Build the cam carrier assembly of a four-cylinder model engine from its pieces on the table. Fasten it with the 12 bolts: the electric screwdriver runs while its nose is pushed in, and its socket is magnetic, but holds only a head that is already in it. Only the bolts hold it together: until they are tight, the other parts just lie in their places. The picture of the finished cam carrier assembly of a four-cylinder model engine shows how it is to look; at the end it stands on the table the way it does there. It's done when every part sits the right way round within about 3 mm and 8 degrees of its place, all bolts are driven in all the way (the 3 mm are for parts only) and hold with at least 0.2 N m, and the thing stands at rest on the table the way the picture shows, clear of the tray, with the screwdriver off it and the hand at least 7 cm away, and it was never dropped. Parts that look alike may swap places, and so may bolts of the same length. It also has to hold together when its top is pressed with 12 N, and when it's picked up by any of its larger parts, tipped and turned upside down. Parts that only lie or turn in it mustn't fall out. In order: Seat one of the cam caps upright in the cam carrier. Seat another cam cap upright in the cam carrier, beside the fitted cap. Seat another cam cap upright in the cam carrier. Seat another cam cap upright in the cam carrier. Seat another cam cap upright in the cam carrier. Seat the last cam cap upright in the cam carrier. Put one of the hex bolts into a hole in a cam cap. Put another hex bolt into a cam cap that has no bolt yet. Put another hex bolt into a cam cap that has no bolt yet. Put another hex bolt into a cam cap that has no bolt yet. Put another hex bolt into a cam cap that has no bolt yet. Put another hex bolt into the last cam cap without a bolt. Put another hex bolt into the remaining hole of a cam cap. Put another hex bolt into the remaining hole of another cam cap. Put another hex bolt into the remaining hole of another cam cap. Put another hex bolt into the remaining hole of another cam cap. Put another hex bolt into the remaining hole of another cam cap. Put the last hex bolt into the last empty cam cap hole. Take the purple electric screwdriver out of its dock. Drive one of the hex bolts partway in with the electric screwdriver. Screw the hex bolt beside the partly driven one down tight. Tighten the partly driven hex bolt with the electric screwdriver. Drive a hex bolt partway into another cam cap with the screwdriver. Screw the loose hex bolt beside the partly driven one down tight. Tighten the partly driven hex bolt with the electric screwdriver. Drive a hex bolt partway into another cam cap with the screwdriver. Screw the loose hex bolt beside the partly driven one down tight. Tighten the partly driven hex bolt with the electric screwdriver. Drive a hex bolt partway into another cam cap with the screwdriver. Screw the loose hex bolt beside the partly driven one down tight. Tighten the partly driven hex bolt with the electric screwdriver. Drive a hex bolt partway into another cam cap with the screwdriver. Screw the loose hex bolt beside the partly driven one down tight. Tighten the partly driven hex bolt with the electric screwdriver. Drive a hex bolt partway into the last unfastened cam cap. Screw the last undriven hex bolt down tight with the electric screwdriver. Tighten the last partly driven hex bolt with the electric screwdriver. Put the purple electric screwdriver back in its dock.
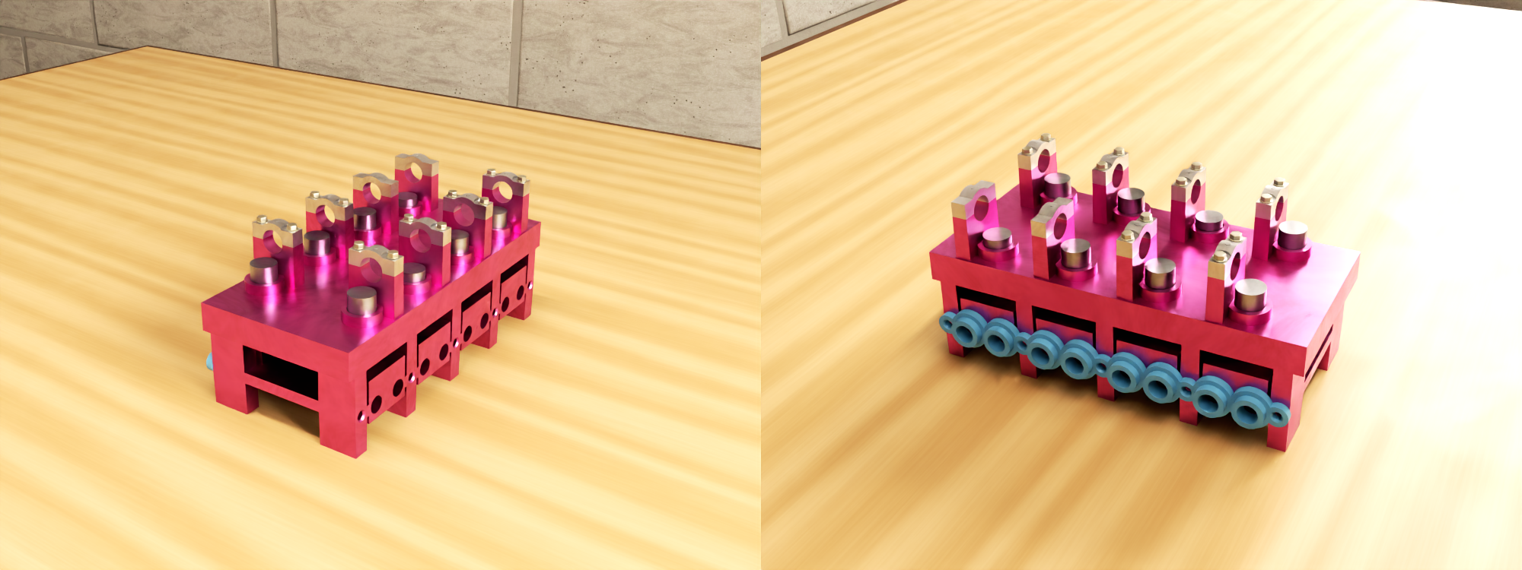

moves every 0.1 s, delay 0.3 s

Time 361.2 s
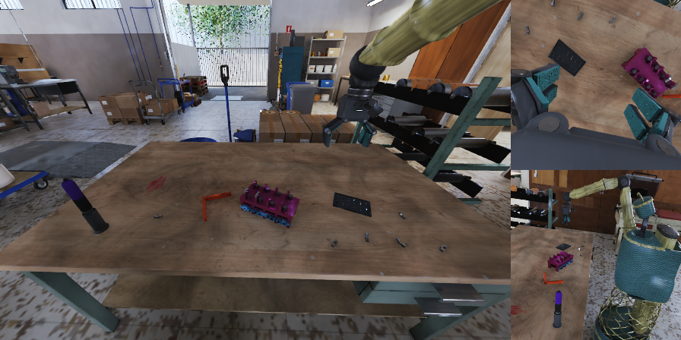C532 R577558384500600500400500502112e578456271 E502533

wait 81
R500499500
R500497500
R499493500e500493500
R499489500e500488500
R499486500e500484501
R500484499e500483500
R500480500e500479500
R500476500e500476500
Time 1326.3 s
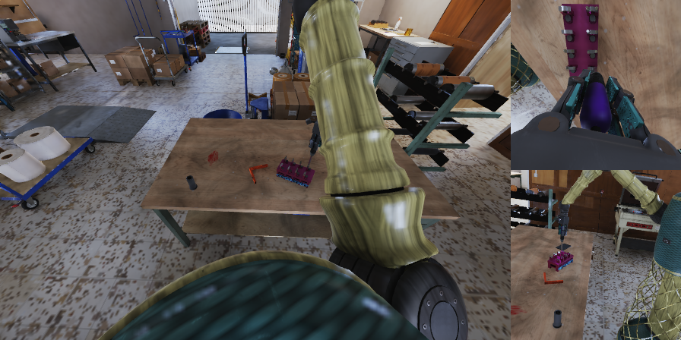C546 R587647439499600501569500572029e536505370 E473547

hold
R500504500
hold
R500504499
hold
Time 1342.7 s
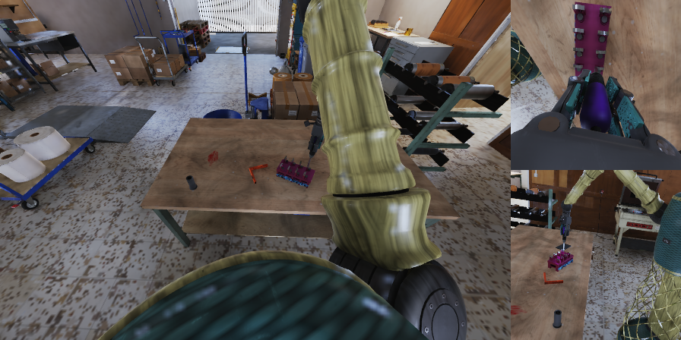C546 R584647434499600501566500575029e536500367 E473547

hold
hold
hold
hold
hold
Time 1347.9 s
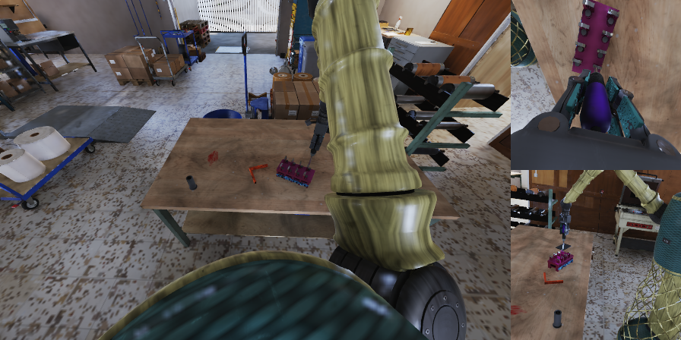C546 R585645435499600500547500588029e541498366 E473547

R500500500
R500500500
hold
R499499499
R500499499
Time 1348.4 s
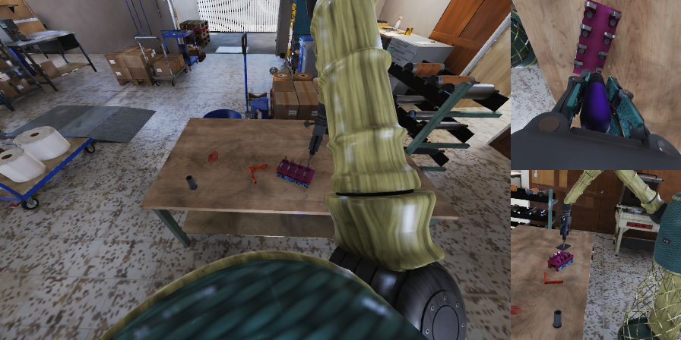C546 R584646434499600500547501588029e541499367 E473547

R500499499
R499500499
hold
hold
hold
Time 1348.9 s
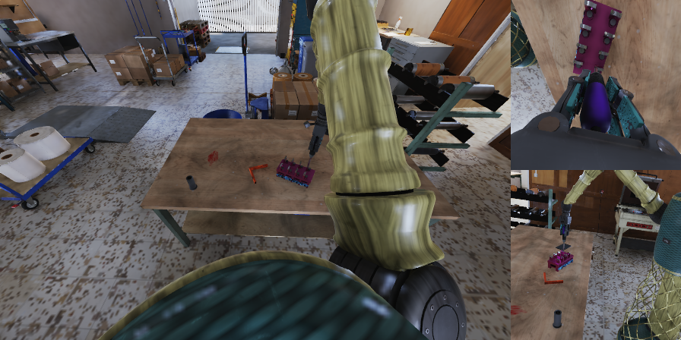C546 R584646434499600500547500588029e541499367 E473547

hold
hold
hold
hold
hold
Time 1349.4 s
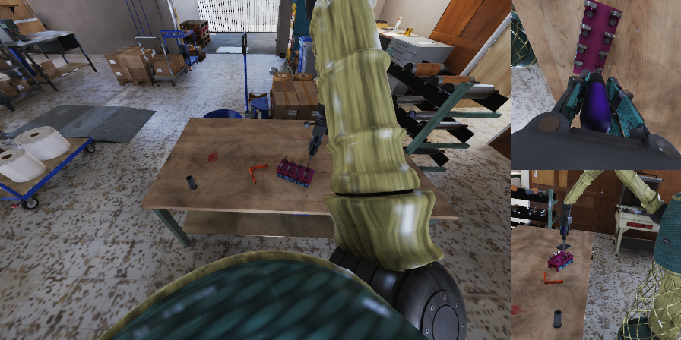C546 R584646434499600500547500588029e540499367 E473547

hold
hold
hold
hold
R499500500500499500500
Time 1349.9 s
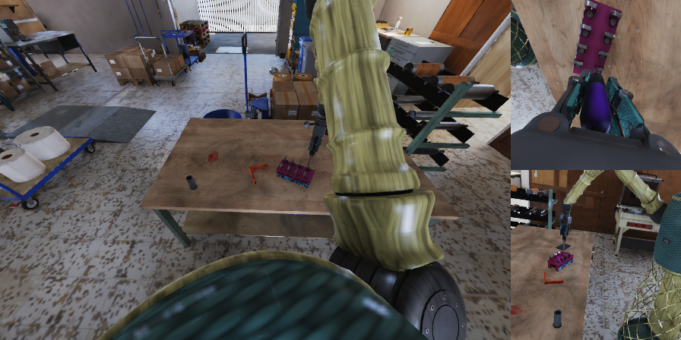C546 R584646434499600500547500588029e540499367 E473547

R499500500500496500500
R499500499500494501500
R500500499500493501500
R500500498500492501500
R499501499500492500500
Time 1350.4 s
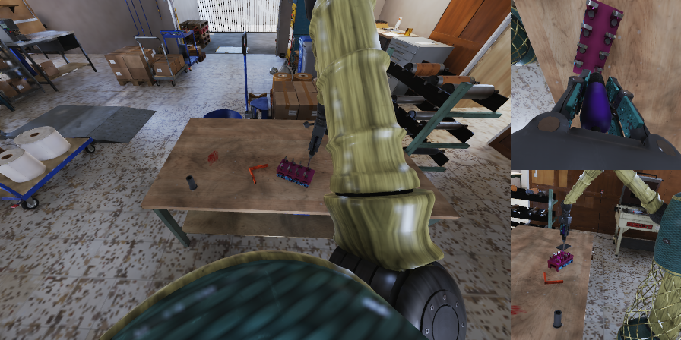C546 R584646434499600500542500591029e541499367 E473547

R499501499500493500500
R499501499500493500500
R499500499500492501500
R499501499500492501500
R499501500499493501500
